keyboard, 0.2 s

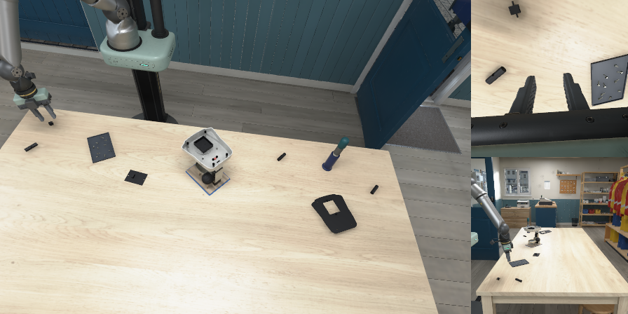R -710 900 780, 13 99 -7, 94 -10 32, 37. Base. Camera 1788, 8 82 57, 100 -9 0

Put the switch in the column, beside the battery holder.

> a11 f15 w12 i6 e13 l5
